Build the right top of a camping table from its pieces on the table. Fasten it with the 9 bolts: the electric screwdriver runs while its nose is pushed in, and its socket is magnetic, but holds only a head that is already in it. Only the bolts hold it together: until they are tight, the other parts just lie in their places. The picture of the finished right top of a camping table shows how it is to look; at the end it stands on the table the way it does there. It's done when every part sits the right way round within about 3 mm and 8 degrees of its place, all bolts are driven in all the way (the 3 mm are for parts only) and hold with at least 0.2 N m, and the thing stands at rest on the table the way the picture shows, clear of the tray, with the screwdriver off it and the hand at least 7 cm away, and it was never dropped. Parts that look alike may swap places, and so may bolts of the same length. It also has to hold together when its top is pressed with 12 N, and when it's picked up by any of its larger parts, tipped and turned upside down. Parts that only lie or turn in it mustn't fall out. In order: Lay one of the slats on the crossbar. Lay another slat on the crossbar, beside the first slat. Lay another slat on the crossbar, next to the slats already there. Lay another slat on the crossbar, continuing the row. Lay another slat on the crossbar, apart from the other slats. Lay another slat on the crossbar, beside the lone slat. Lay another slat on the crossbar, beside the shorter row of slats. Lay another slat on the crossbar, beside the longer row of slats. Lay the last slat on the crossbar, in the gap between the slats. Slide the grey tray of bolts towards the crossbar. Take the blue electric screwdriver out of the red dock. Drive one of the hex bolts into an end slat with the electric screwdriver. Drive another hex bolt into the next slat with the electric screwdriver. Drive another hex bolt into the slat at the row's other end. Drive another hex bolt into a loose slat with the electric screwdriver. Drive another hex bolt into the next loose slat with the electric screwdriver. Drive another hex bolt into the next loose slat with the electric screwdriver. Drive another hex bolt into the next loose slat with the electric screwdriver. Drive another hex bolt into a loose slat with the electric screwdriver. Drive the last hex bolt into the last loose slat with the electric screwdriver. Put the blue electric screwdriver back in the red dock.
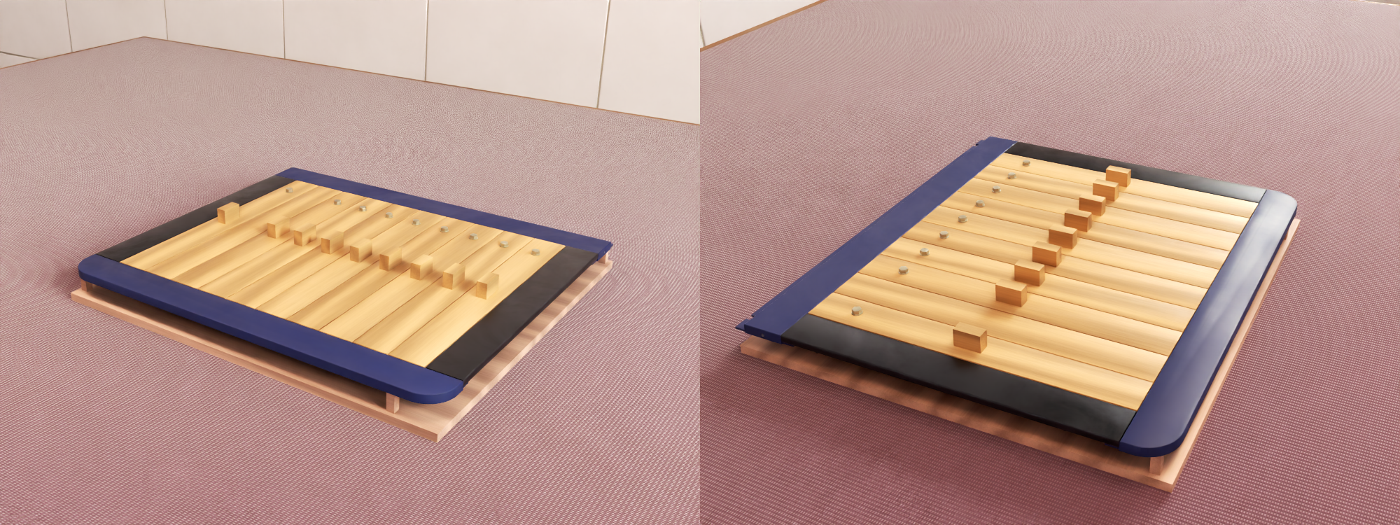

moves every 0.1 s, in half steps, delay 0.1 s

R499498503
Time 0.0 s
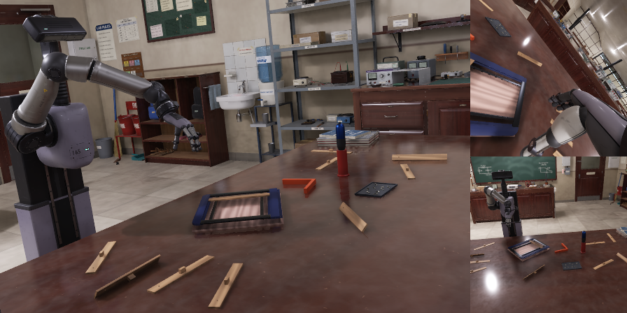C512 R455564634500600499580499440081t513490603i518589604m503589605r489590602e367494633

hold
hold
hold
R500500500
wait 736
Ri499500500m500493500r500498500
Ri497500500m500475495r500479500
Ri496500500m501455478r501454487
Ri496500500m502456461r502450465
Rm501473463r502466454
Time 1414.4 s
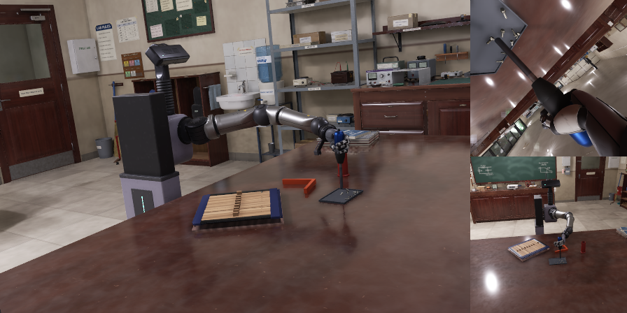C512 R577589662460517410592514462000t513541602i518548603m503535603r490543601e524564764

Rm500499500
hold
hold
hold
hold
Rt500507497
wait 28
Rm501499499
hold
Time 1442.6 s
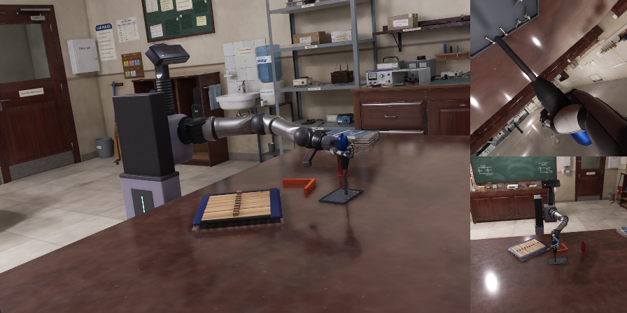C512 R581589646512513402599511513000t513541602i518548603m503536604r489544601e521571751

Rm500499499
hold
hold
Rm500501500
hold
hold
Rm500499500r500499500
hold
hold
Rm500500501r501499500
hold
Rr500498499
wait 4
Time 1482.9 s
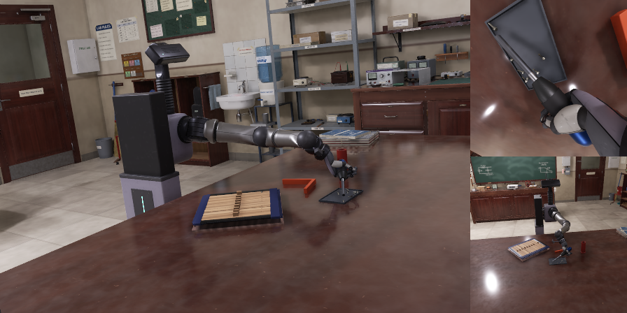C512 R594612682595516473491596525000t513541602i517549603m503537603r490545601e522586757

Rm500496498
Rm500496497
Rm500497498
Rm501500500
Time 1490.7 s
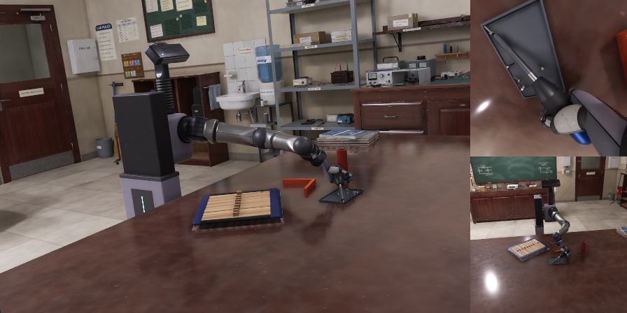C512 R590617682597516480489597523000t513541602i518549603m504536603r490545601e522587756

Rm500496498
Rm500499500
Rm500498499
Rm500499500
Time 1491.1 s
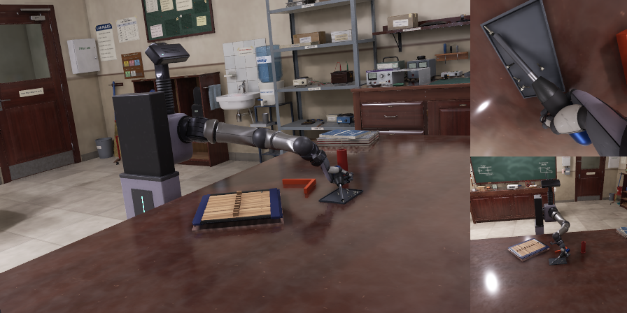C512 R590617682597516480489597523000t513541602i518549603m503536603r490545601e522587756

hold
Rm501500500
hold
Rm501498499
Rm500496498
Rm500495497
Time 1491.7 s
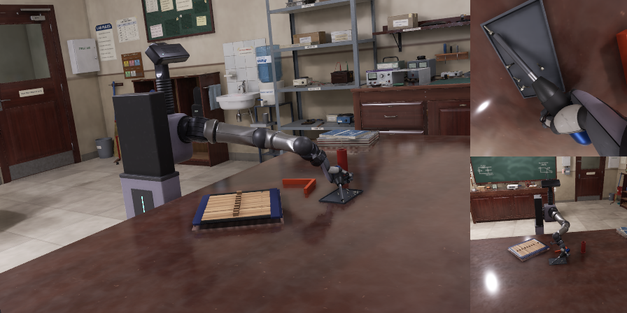C512 R590617682597516481489597523000t513541602i518549603m504537603r490545601e522587756

Rm500496498
Rm500499500
Rm500497499
Rm501500500
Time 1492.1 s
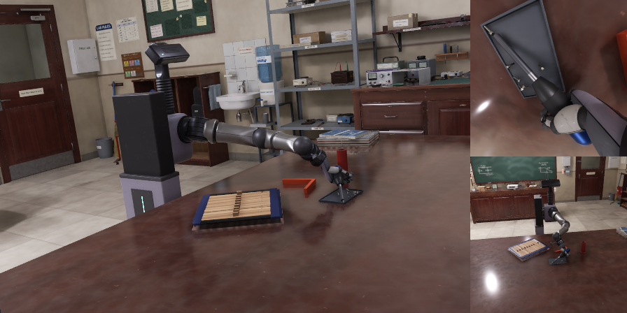C512 R590617682597516480489597523000t513541602i518549603m503536603r490545601e522587756

hold
hold
Rm500496498
Rm500495497
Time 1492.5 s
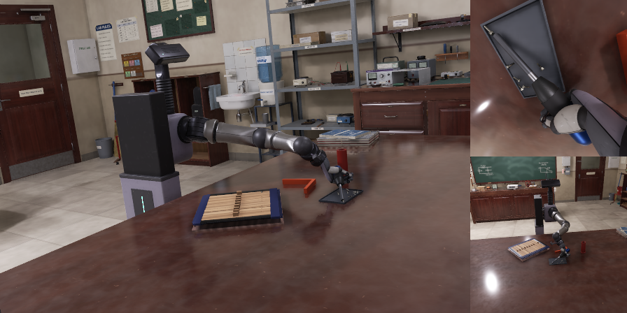C512 R590617682597516481489597523000t513541602i518549603m504536603r490545601e522587756

Rm500497498
Rm501499500
Rm500496498
Rm500498500
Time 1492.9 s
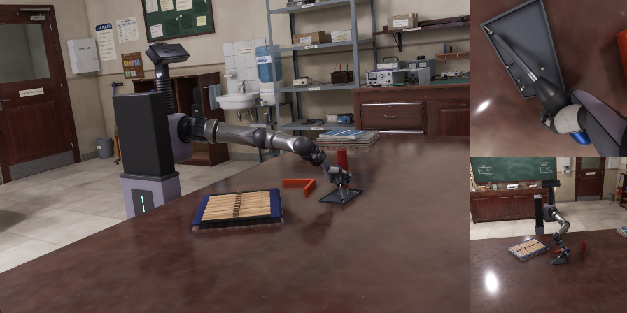C512 R590617682597516481489597523000t513541602i518549603m504536603r490545601e522587756

Rm500496497
Rm500495497
Rm500498499
Rm500498499
hold
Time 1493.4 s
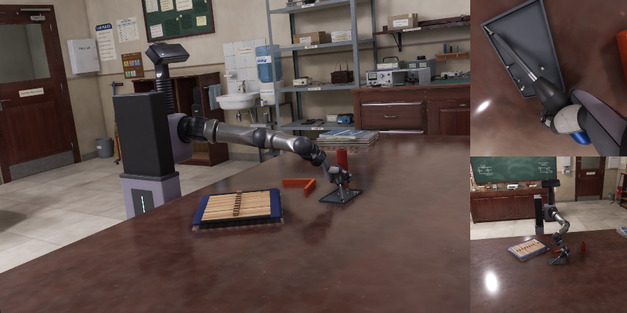C512 R590617682597516480489597523000t513541602i518549603m504535603r490545601e522587756

Rm501500500
Ri499493498
Rm501499500
Rm500496498
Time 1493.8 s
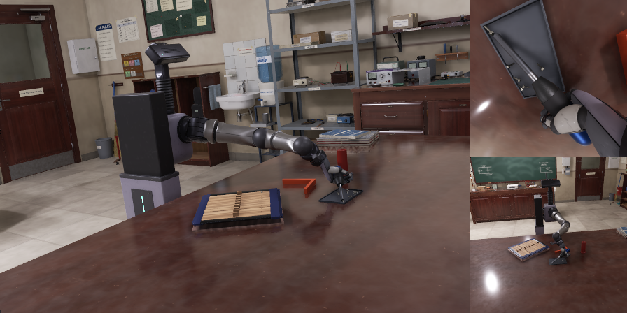C512 R590617682597516480489597523000t513541602i518549603m504536603r490545601e522587756

Rm500495497
Rm500496498
Rm500499500
hold
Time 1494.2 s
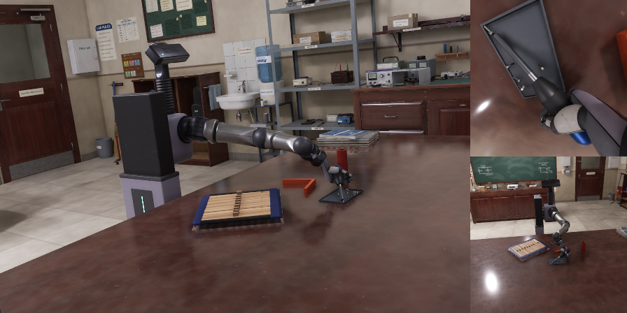C512 R590617682597516480489597523000t513541602i517549603m503536603r490545601e522587756

hold
R498494501503498501500m501499500
R496492500504496500500m501500500
R496492498m501499499
R496494498m500496498
R498496497m500495497
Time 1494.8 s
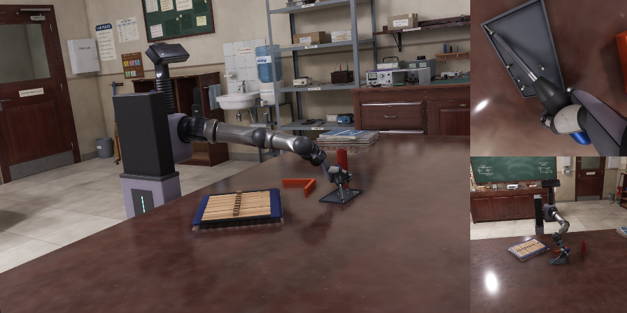C512 R590616681597516482489596525000t513541602i517549603m504536603r490545601e521586754

R495496496m500496498
R498498497m500499500
R498498497m500497498
Rm500498499
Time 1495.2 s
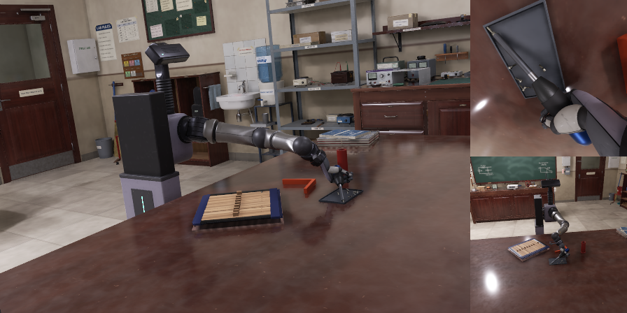C512 R590616680597516482489596525000t513541602i517549603m504536603r490545601e521586753

Rm500499500
Rm500501501
R497496499
Rm501499500
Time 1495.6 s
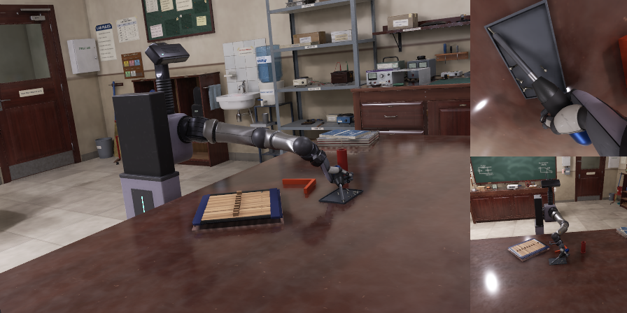C512 R590616680597516483489596525000t513541602i517549603m503536603r490545601e521586753

R498496497m501498499
R497496495
Rm500496498
R496496498m500496497
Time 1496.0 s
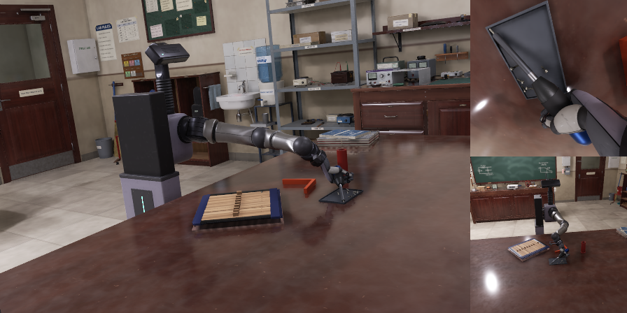C512 R590616679597516482489596525000t513541602i517549603m504536603r490545601e520585752

R499496503m500497498
R499498503m501501501
hold
hold
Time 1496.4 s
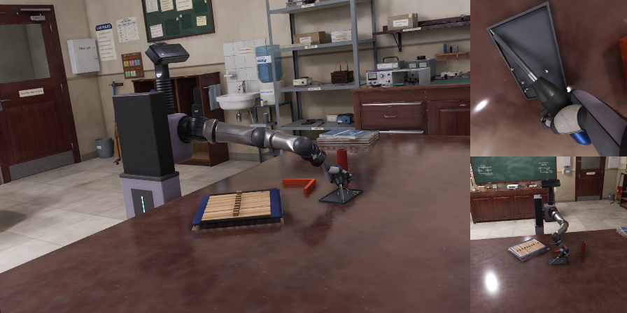C512 R590616679597516482489596525000t513541602i517549603m503536603r490545601e520585752

R497496502m500496498
Rm500495497
Rm500497498
R498494504m501500500
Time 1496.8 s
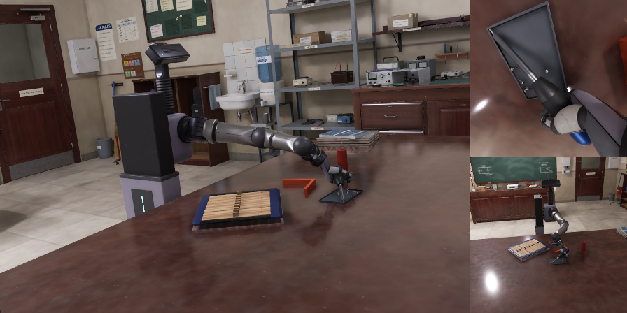C512 R590616679597516482489596525000t513541602i517549603m503536603r490545601e520585752

R499490505m500499500
R499482510m501499500
R497476515m501497499
R499474522
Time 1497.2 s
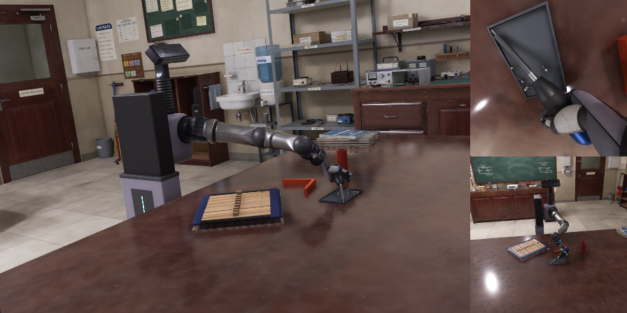C512 R590615680597516482489596525000t513541602i517549603m504537603r490545601e521585752

R499476526m500496497
R500482521m500494496
Rm500495497
Rm500499500
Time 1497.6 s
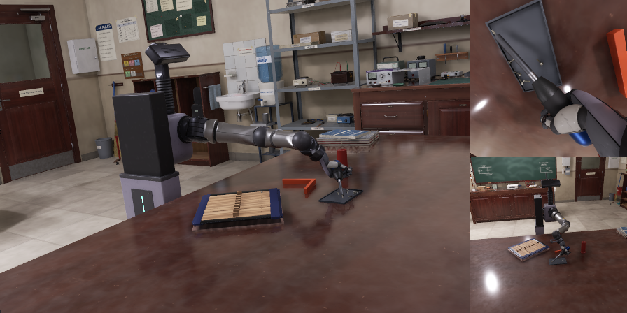C512 R590612683597516482489596525000t513541602i517549603m504535602r490545601e522586756

hold
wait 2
Rm501500500
hold
Rm501499499
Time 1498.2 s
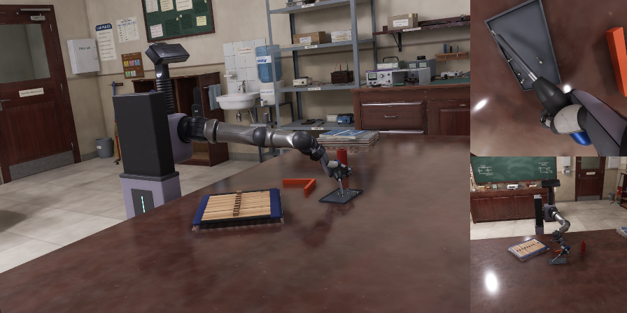C512 R590612683597516483489596525000t513541602i517549603m504536603r490545601e522586756

Rm500496498
Rm500495497
Rm500496498
Rm500499500
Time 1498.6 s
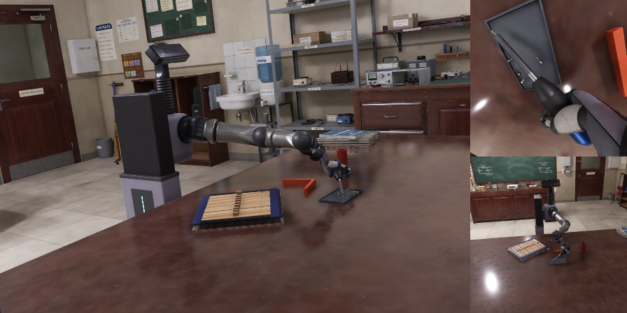C512 R590612683597516483489596525000t513541602i517549603m504536603r490545601e522586756

Rm500498499
Rm501500500
hold
Rm501499499
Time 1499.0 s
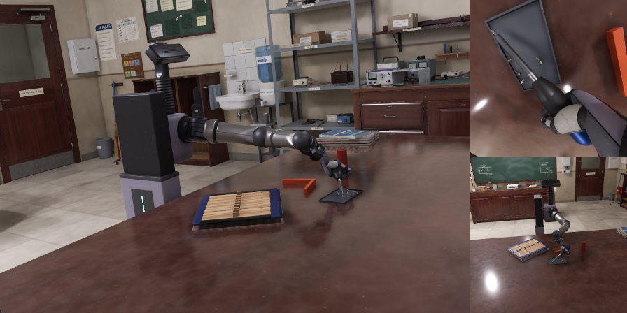C512 R590612683597516483489596525000t513541602i517549603m504536603r490545601e522586756

Rm500496498
Rm500495497
Rm500496498
Rm500499500
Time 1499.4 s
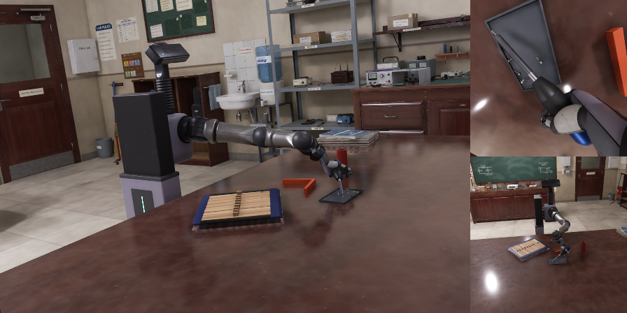C512 R590612683597516483489596525000t513541602i517549603m504536603r490545601e522586756

Rm500498499
Rm501500500
hold
Rm500498499
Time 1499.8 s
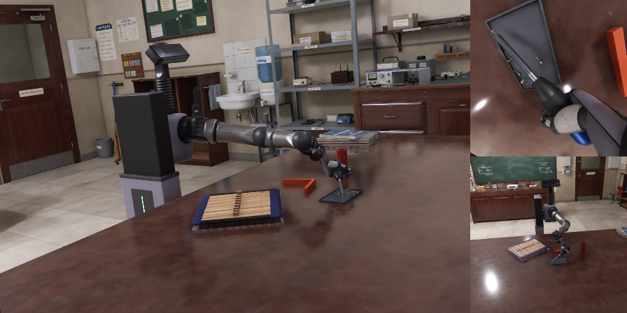C512 R590612683597516483489596525000t513541602i517549603m504536603r490545601e522586756

Rm500496498
hold
Rm501500500
hold
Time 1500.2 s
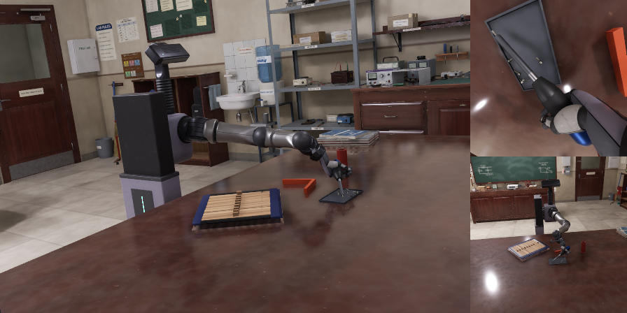C512 R590612683597516483489596525000t513541602i517549603m503535603r490545601e522586756

hold
Rm500496498
Ri500494498m500495497
Rm500497498
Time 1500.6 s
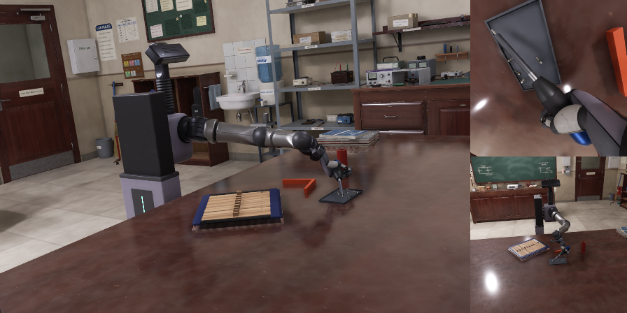C512 R590612683597516483489596525000t513541602i517549603m503536603r490545601e522586756

Rm501500500
Rm500498499
Rm500499500
Rm500497499
Rm500499500
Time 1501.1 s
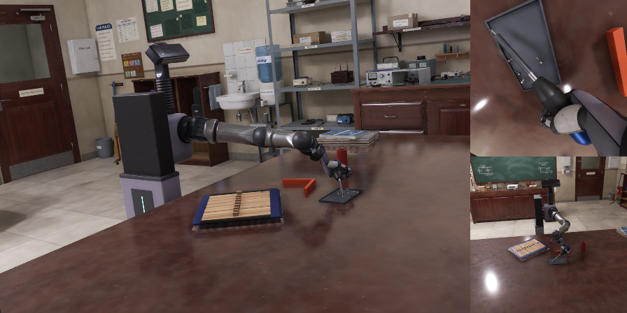C512 R590612683597516483489596525000t513541602i518549603m503536603r490545601e522586756

hold
hold
hold
hold
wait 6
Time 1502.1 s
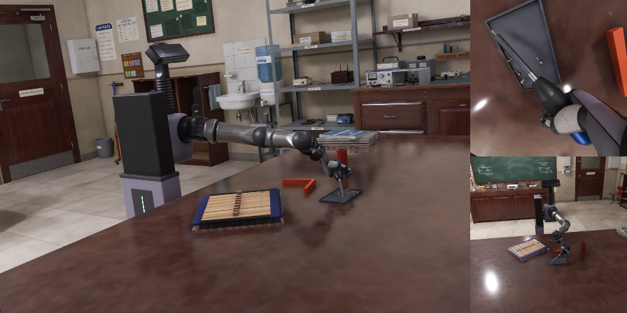C512 R590612683597516483489596525000t513541602i518549603m503536603r490545601e522586756

hold
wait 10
R498494501
R499482503501504495500
R499464505506508487500
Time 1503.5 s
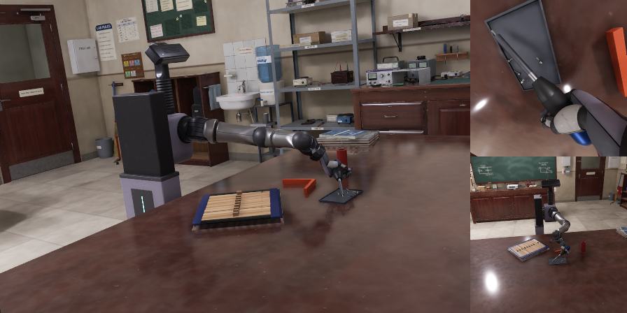C512 R590612683597516483489596525000t513541602i518549603m503536603r490545601e522586756

R499442510513514479500
R497424511518518471500
R493410511522522466500
R488402507523524464500
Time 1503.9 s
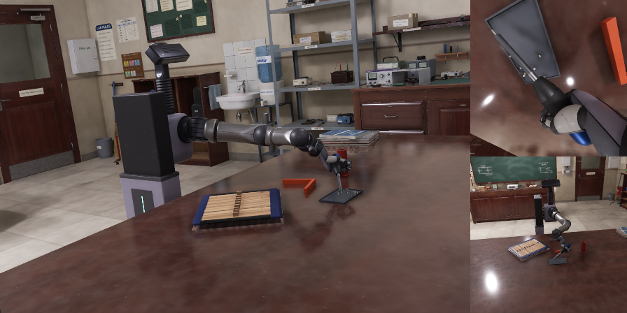C512 R590604684597507477500595531000t513541602i518549603m503536603r490545601e523584759

R479400500524526465500
R470400492525530467500
R457408481526532473500
R445414472525534476500
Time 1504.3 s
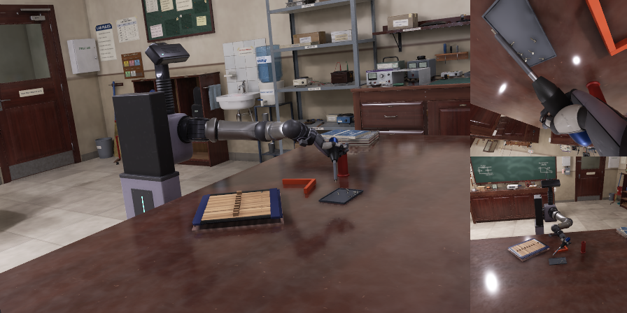C512 R587589684593493463523588541000t513541602i518549603m503536603r490545601e525581764

R434424462526538480500
R427434454527540482500
R421444451528540484500
R415452450525540483500
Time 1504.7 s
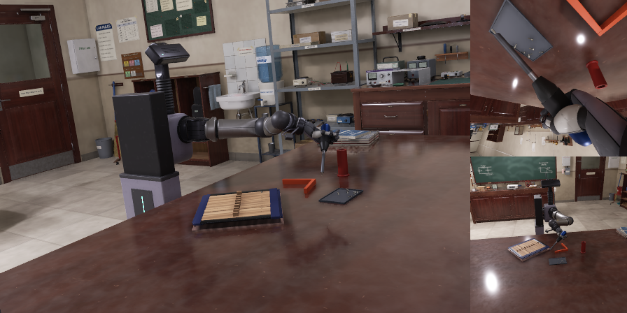C512 R577577678582489443543577547000t513541602i518549603m503536603r490545601e525577765

R410456453525540483500
R409462458524540481500
R405468463525540479500
R399474466524538477500
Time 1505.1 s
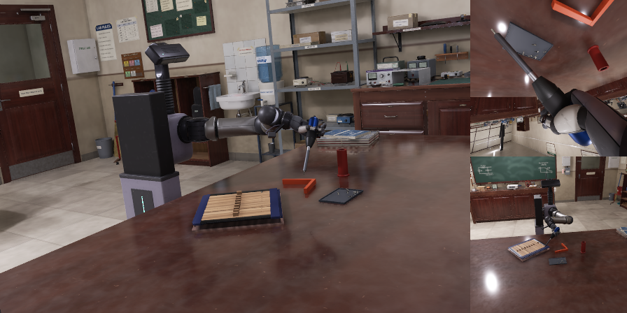C512 R563570670566492425560566546000t513541602i518549603m503536603r490545601e525574764

R397480470524538474500
R394486473524536474500
R394492481523534473500
R394498485523534473500
